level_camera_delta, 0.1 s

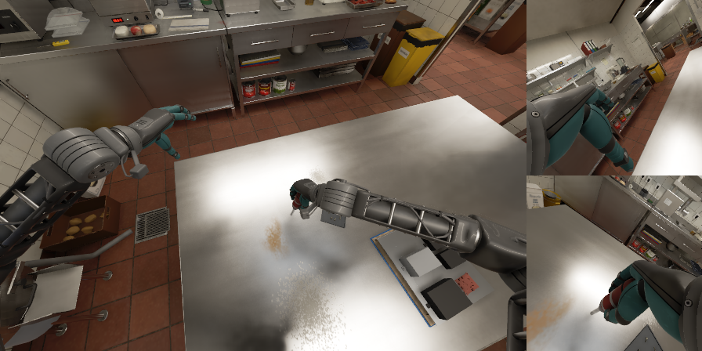R 125 588 242, -3 99 -10, -33 8 94, 30, tips 15 24 125, 24 69 126, 6 69 126, -10 41 63. L -225 369 350, 19 88 43, -34 47 -82, 96, tips 15 12 123, 21 -106 124, 4 -106 125, -13 -107 122. Base. Head 3 59. Camera 1473, 0 86 51, 100 0 0

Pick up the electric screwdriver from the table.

R500500499500500500485t499504499i499498500m500498500r500500501 L500500499t500500500i500500500m500500500r500500500
